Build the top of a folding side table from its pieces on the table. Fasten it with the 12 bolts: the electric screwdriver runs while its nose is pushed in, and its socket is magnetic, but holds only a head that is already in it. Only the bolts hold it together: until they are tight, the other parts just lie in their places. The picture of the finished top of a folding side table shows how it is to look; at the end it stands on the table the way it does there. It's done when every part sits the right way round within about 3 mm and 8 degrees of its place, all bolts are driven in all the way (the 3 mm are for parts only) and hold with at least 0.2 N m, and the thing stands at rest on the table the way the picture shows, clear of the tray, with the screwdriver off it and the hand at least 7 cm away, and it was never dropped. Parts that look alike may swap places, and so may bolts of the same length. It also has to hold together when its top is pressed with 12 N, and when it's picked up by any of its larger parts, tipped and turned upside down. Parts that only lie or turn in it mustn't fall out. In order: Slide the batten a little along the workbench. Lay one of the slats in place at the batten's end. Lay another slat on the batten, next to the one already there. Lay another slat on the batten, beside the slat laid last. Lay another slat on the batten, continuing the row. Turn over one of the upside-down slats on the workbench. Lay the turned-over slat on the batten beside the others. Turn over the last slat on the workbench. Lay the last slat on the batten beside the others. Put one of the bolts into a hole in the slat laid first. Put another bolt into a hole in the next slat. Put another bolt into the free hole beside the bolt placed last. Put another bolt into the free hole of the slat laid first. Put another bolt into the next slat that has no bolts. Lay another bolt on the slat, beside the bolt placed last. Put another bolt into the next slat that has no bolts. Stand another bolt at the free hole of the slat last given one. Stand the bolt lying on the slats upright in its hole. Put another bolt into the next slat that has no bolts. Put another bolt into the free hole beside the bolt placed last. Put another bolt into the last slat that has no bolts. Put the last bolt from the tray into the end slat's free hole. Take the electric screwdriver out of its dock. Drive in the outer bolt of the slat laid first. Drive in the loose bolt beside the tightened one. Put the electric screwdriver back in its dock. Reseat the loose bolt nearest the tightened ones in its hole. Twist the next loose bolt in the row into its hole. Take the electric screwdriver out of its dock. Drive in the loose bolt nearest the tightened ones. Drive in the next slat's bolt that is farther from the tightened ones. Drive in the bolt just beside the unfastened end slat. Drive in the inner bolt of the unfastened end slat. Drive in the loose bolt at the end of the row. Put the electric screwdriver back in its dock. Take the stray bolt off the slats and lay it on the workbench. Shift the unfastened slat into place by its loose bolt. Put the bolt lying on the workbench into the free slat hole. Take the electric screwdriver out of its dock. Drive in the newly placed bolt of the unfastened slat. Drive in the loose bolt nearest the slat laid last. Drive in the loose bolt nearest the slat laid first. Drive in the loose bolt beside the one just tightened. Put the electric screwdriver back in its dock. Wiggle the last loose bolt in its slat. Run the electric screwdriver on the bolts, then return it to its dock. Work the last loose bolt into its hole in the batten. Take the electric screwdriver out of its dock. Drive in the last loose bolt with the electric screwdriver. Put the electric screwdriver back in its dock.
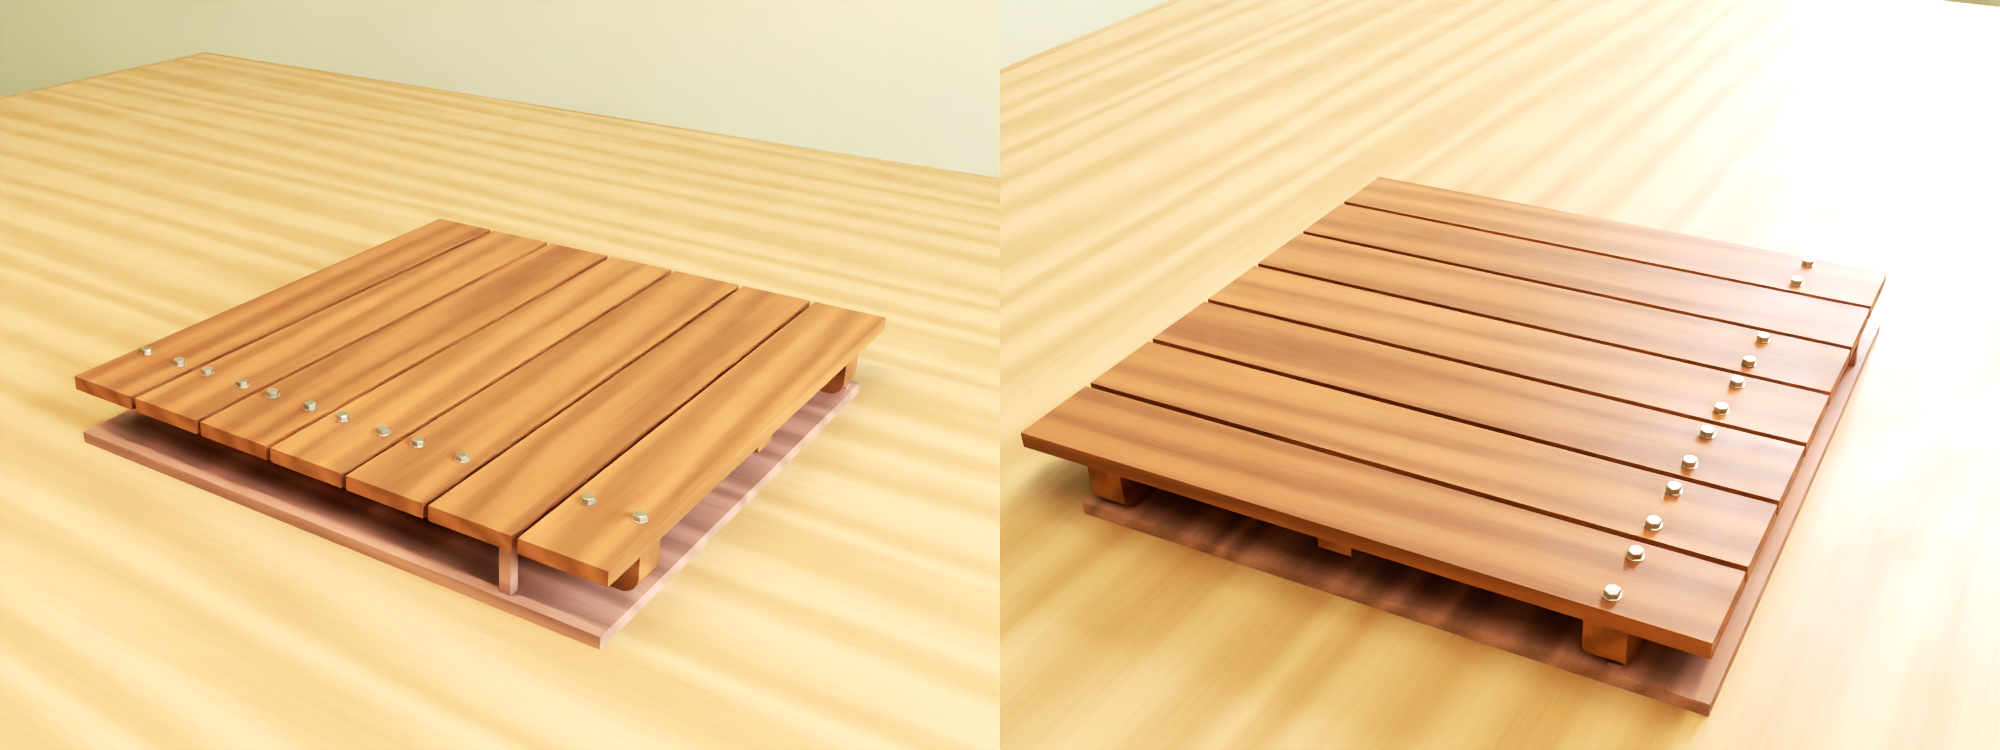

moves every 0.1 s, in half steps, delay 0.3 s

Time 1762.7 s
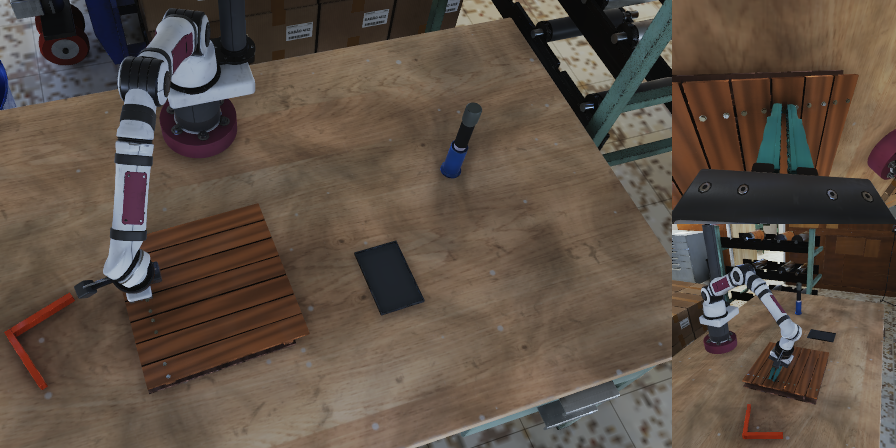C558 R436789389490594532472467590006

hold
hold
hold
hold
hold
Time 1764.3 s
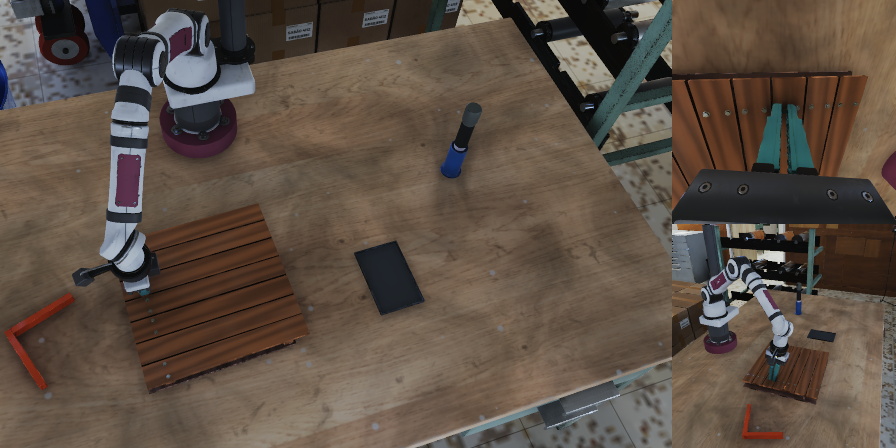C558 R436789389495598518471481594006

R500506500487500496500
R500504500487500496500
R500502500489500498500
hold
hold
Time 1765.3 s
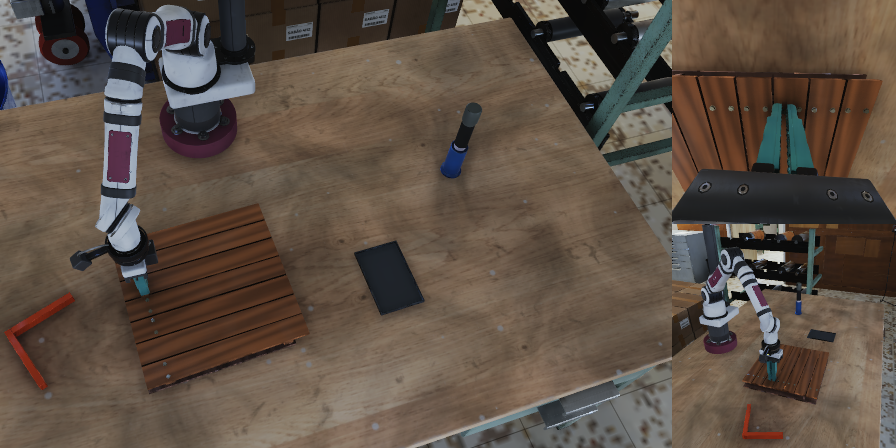C558 R436790388499600502471498596006

hold
R500502500500500500515
R500500500500500500505
hold
hold
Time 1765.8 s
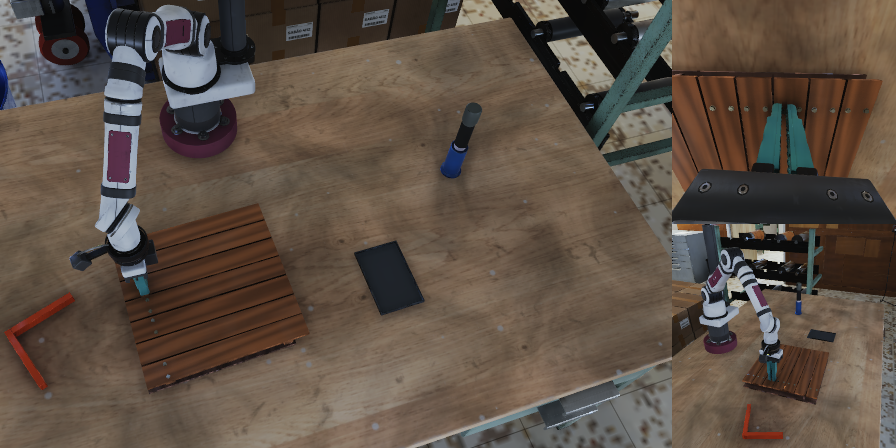C558 R436790388500600502471498596006

hold
hold
hold
hold
hold
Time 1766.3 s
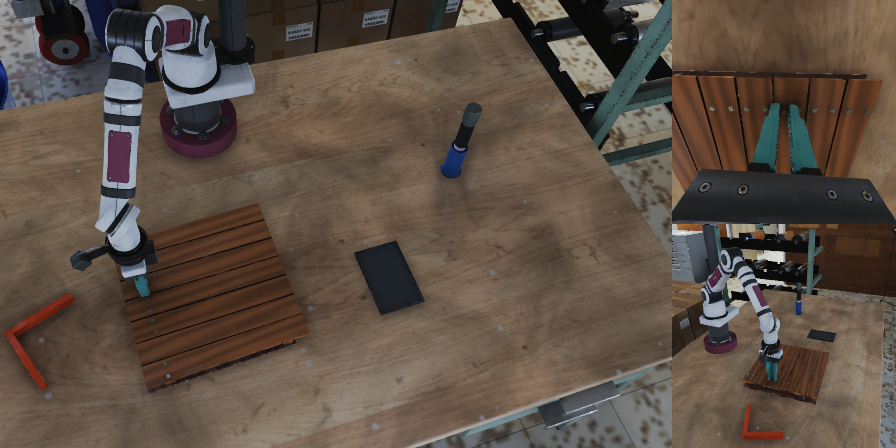C558 R436790388500600502471498596011

hold
R502500500
R506500501
R506500501
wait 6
R500502500500500500489
hold
hold
hold
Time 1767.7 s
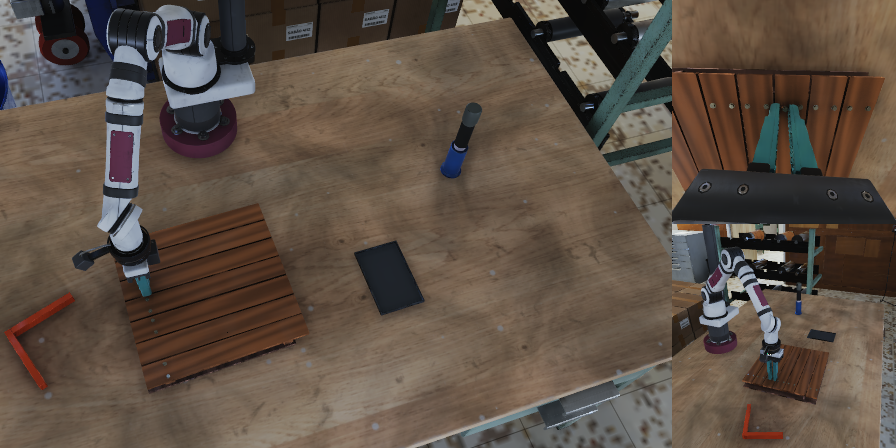C558 R437790388500600502471498596011

hold
hold
hold
hold
hold
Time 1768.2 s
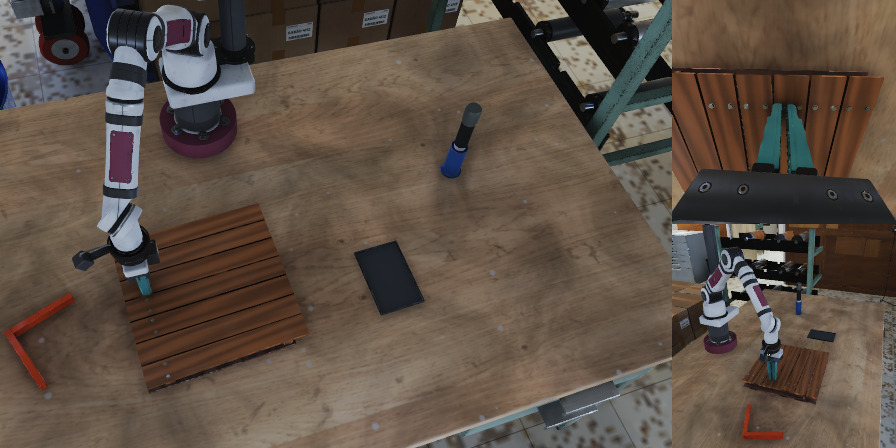C558 R437790389500600502471498596006

hold
hold
R500500500498500502500
R502502498497500507500
R502502498497500509500
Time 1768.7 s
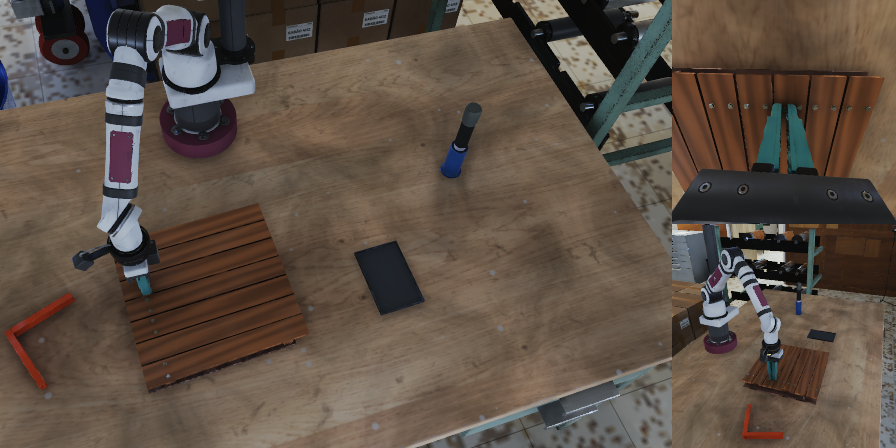C558 R437790389500600502471498596006

R502502498497500509500
R502502500496500509500
R502502500496500509500
R502502500497498509500
R502502500497498509500
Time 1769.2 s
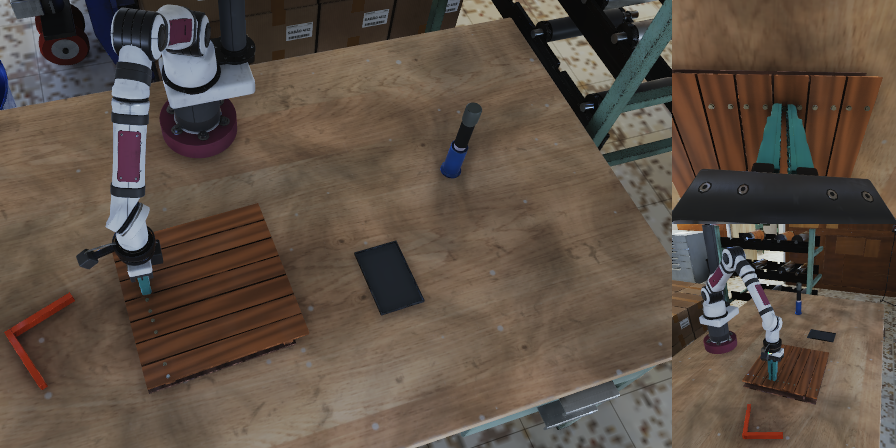C558 R437790389493600500471498596006

R502502500497500509500
R502502500497500509500
R502502500497500509500
R502502500497500509500
R502502500497500509500
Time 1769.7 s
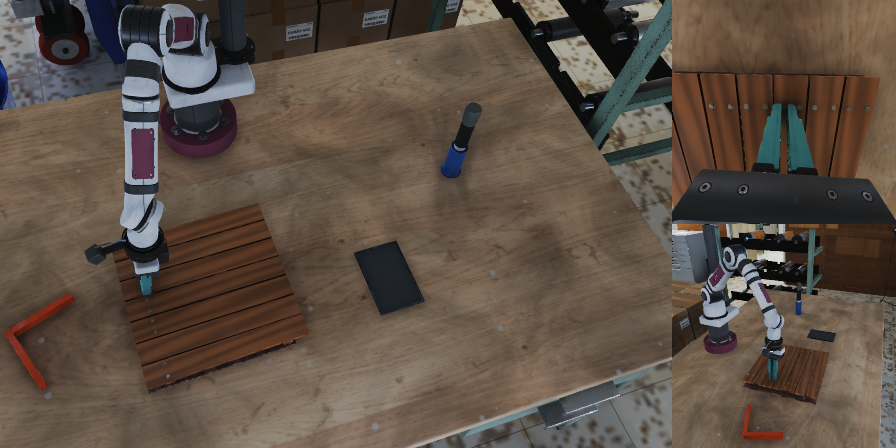C558 R436790389484599497471498596006

R502502500497500509500
R500502500497498509500
R500502500497498509500
R500502500498500511500
R500502500498500511500
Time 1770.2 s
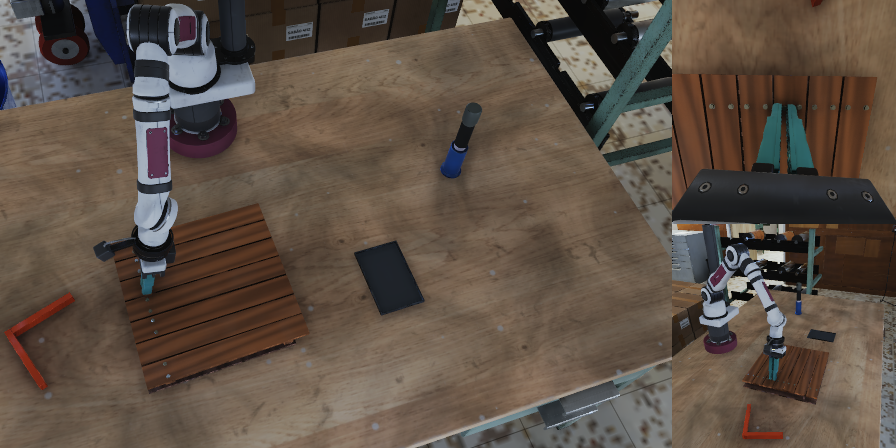C558 R437790389477597495472498596006

R500502500497500509500
R500502500497500509500
R500502500498500511500
R500502500498500511500
hold
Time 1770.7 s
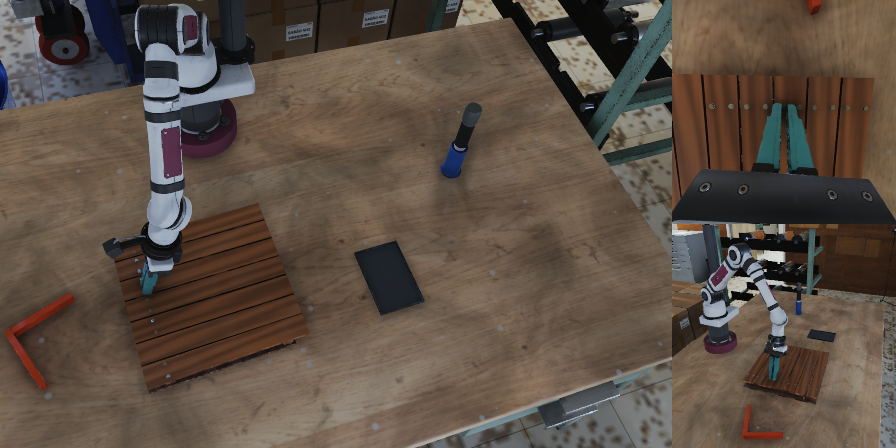C558 R436790389469595492471498596006

hold
hold
hold
hold
hold
